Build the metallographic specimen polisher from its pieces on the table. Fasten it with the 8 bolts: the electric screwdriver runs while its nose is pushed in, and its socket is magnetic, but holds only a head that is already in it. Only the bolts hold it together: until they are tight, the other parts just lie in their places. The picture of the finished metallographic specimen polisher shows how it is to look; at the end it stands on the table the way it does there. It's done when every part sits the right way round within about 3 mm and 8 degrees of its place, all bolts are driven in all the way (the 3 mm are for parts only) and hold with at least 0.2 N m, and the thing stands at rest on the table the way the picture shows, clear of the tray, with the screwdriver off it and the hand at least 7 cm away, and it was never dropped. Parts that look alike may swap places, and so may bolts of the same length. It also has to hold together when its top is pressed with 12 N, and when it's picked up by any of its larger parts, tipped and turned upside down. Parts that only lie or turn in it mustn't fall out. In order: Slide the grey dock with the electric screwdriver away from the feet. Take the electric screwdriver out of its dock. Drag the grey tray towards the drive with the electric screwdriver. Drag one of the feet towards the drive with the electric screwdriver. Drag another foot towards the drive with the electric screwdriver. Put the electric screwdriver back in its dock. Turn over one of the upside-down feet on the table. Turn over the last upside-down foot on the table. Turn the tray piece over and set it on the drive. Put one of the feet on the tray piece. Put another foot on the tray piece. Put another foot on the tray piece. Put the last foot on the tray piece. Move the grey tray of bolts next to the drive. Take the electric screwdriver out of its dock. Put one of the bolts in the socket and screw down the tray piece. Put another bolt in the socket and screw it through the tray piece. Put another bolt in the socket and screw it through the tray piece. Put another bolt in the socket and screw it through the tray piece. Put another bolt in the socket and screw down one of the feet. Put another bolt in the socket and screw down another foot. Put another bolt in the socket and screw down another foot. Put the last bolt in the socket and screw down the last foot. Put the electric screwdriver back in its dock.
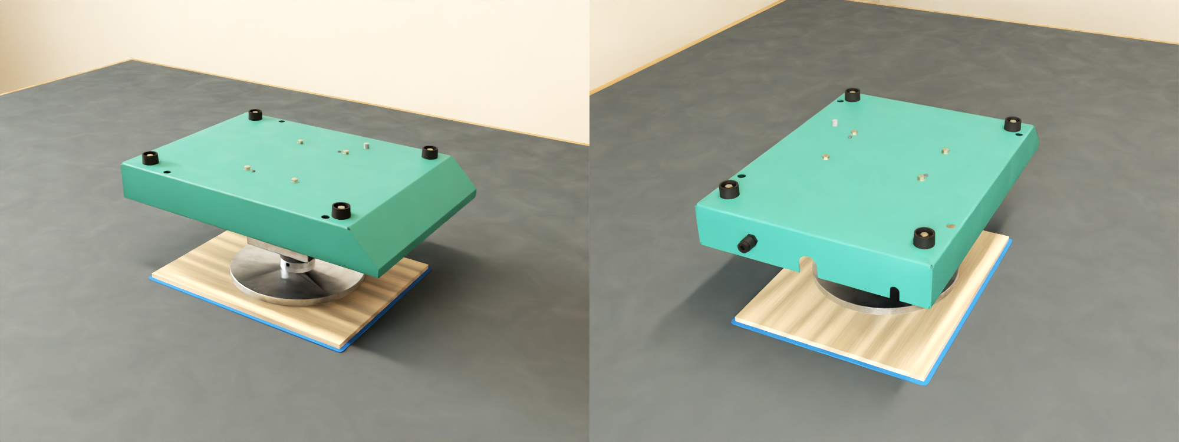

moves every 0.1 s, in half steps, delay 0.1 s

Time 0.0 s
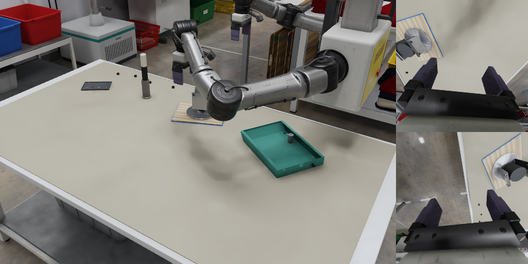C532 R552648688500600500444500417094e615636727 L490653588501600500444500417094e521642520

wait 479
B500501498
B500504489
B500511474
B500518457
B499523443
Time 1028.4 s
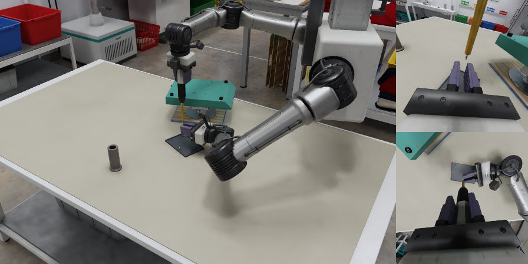C532 R488654586506599509582500443028e534609646 L485705582413506549549500587012e520672484

hold
hold
hold
hold
hold
L498500501
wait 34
R500490506
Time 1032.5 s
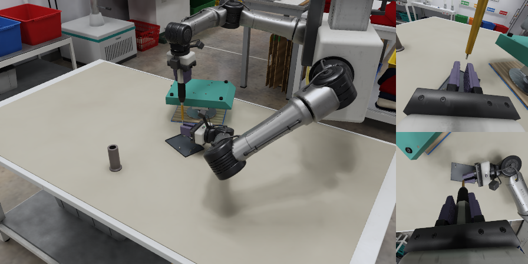C532 R488654586506599509582500443028e534609646 L485705582413506549549500587012e520672484

R501480515
R504462528
R509448544
R513448561
R516462581
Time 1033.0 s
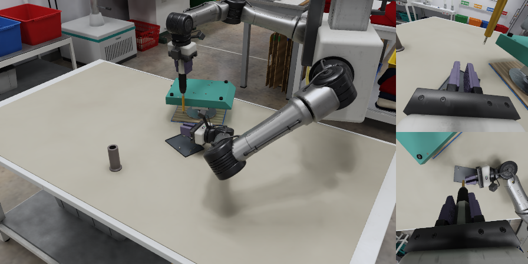C532 R489646593506599509583500444028e536605651 L485705582413506549549500587012e520672484

R520478593e538488574
R521490597
R520498595 L502500499501496496500
R520502593 L501502497499492485500
R520500593e549502561 L504502499496488472500
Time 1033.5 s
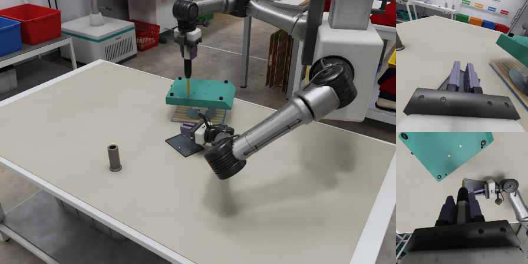C532 R494642617506599509583500444028e546604669 L485705582412508547547499588012e520671485

R520498593 L504504499496482457500
R520498593 L504506499497474442500
R520498595 L506506498496468427500e488482525
R520502595 L508506497497462418500
R516502590 L508504497501456417500
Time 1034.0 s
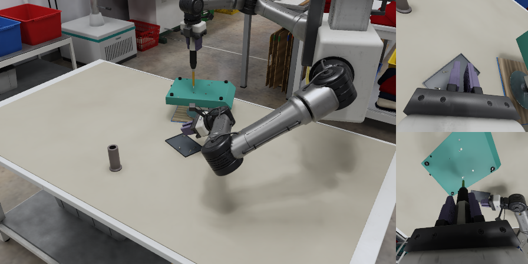C532 R499643642506599509583500443028e560606685 L487707581419552527522484596012e518670488

R513506580 L506506498506452420500
R512508570 L503506497508446421500
R510508554e531504521 L501506497510440426500
R507506540 L498508501512436432500
R504502524 L494510500513430440500
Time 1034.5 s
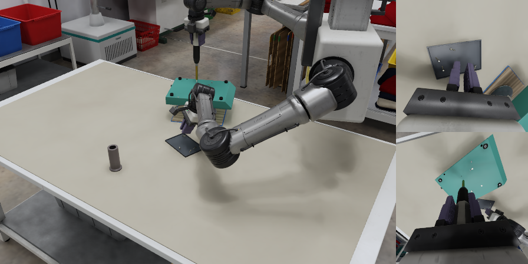C532 R503645660506599509583500444028e570608694 L488708581466594505461481590012e517670497

L489512500512422449500
R500498500500498500500 L487514498510416461500
L486518496507414472500
R500498500 L485516494505420483500
L485516494504430492500
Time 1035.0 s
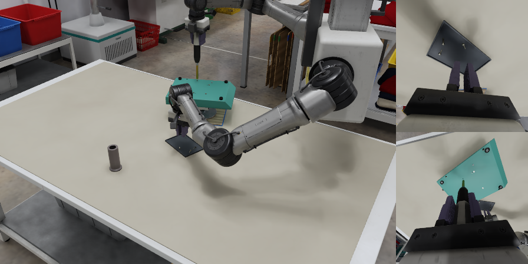C532 R503645663506599509583500444028e572609695 L485711581501600505407500537012e520676506

L486520496502444499500
L489530498501460502500
L494532500501478502500
L498532501500492500500
L500522500
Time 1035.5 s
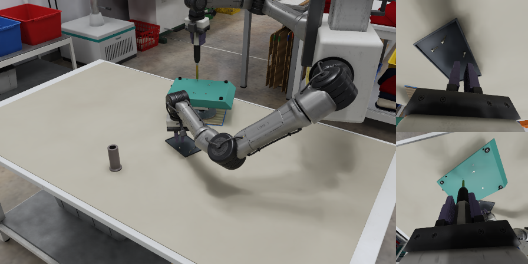C532 R503645663506599509583500444028e572609695 L482718580501600507400501499012e524681507

L500510500
hold
hold
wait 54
L500500500500496500500
L500498500498486501500
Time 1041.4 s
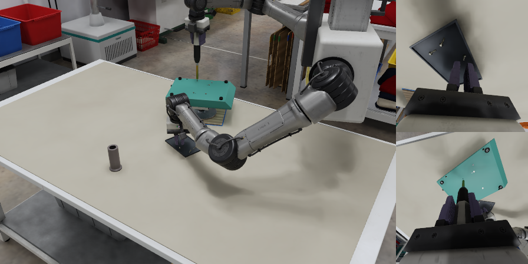C532 R503645663506599509583500444028e572609695 L482720580501600506400501499012e524682507

L502496499496474501500
L504496499494460502500
L506494498492444503500
L506492498491430505500e511508513
L507490495493420509500
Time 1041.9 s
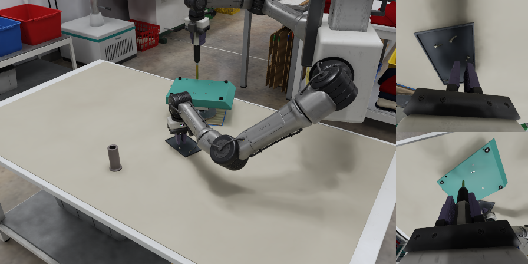C532 R503645662506599509583500444028e572609695 L483719579498600501407498464012e526684509

L508492493493412511500
L512492492496410512500
L513488489497410516500
L515486488500410519500
L517486488501412521500
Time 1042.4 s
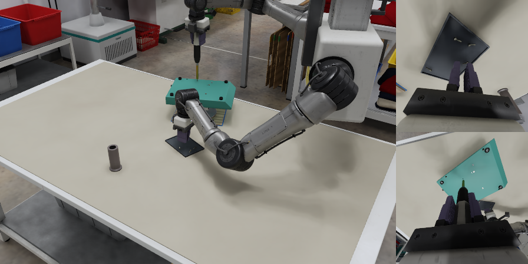C532 R503645663506599509583500444028e572608695 L486716577489599491461487409012e531689512

L519488487503414522500
L519488489506416523500e527522505
L519490489508422523500e503504484
L518492490508434523500e481488469
L514500491508448518500e481488471
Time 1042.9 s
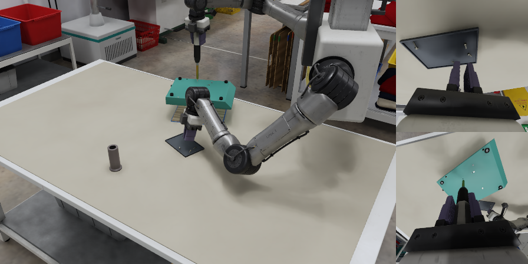C532 R503645663506599509583500444028e572608696 L491713574478596483537492407012e537694514

L513514494506464513500
L510524499505478507500
L506528500
L502524499
L499512498500500500500
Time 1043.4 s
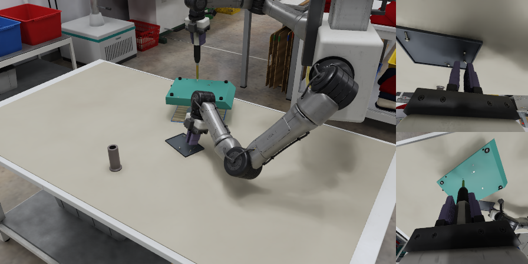C532 R503645663506599509583500444028e572608696 L494718573475595482558500419012e538695510

hold
hold
hold
hold
hold
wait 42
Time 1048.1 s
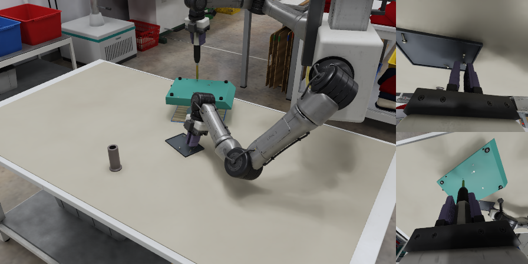C532 R503645663506599509583500444028e572608696 L494719573475595482558500419012e538696509

hold
hold
hold
hold
hold
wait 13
